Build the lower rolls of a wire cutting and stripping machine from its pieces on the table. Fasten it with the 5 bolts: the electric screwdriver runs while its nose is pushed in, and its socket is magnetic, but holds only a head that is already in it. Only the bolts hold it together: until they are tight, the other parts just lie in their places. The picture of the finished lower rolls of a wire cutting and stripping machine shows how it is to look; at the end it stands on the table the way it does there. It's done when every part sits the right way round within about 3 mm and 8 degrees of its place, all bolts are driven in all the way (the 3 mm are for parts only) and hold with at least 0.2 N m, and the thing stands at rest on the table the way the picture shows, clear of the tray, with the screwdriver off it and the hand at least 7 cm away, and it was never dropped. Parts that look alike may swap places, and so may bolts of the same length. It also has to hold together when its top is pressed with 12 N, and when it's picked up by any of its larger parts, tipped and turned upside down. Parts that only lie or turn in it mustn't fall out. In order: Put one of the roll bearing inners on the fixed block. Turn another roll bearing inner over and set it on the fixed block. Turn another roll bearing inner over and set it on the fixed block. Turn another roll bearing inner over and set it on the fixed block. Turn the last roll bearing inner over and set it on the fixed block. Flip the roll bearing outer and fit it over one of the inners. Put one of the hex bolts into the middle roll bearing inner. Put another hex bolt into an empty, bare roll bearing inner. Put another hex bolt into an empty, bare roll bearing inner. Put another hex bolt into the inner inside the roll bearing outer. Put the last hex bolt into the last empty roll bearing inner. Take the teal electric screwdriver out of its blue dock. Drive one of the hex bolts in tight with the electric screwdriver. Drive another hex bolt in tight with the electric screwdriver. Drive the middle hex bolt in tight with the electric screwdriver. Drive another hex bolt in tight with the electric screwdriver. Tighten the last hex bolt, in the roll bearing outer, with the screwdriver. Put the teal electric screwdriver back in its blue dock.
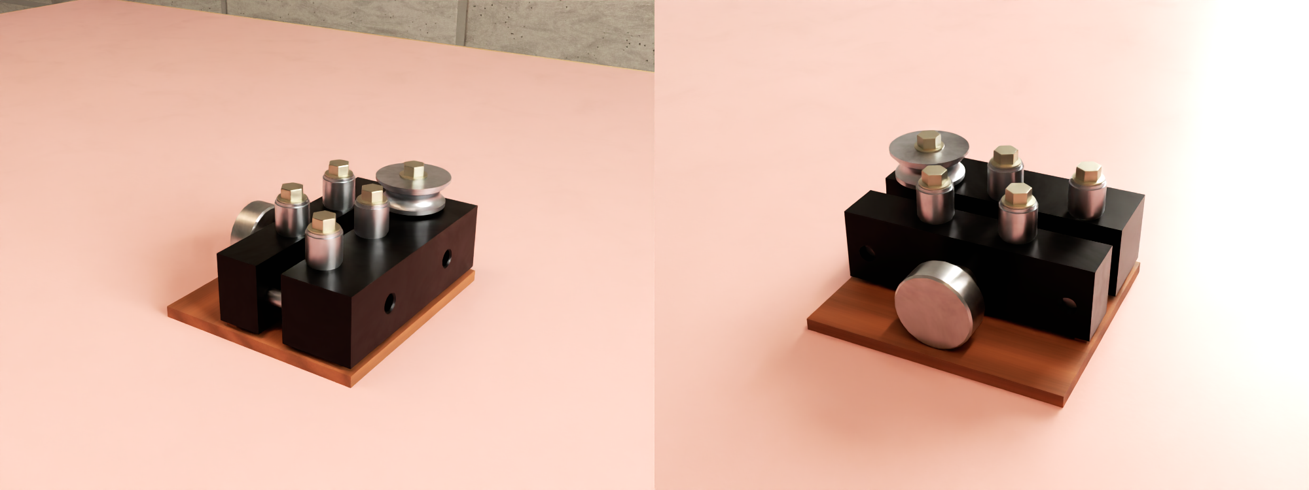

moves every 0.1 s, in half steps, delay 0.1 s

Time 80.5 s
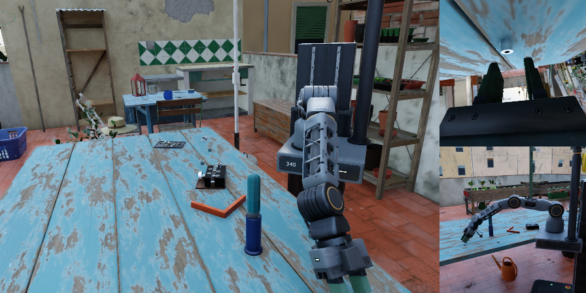C519 R560622360521577440595499533030e568546464

R500526500
R500514500
R500510500
hold
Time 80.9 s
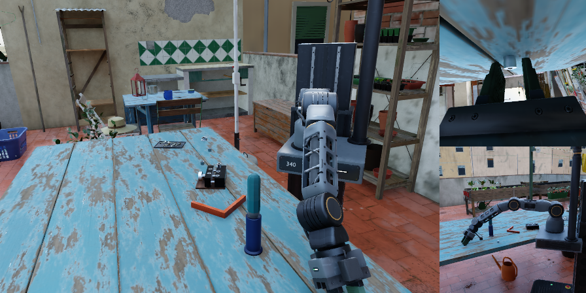C519 R559627359521577440594500533028e568551463

R500502500
R500500500500500500481
hold
hold
hold
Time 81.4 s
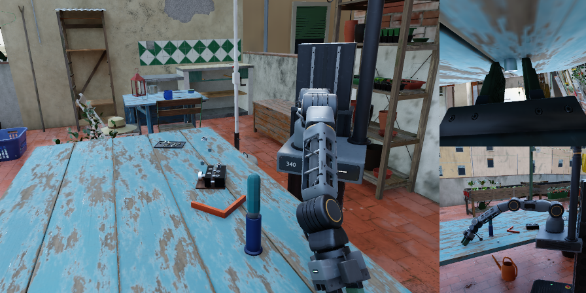C519 R559628359521577440595500533028e568551463

hold
hold
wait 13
R500488500
R498468500
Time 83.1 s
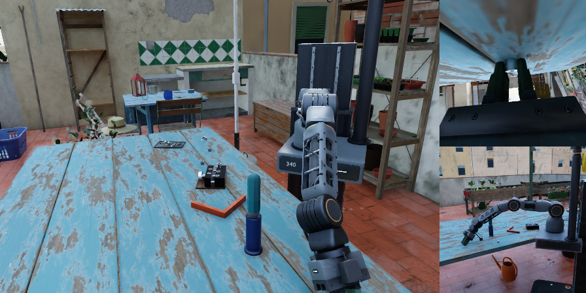C519 R559628359521577440595500533016e568551463

R498440502504498502500
R498416504510496505500
R497398506513496509500
R497394508515494512500
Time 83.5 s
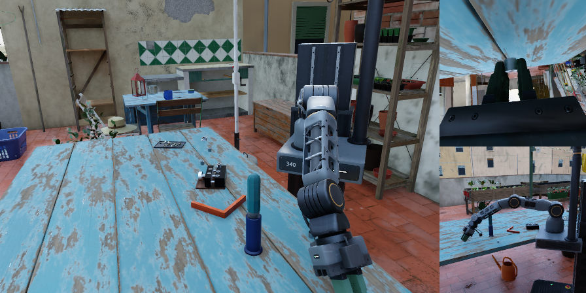C519 R559616359520579442594501534016e568544464

R495392512517494512500
R490392517517494512500
R483394526519492514500
R478402532519492514500
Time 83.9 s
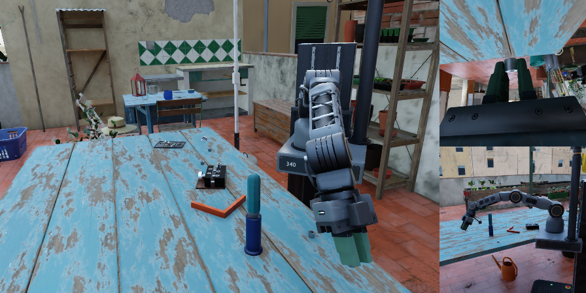C519 R557594362515587452592505538016e570534467

R469410543521492514500
R459420560520492516500
R447442577522490516500
R440468588524490517500
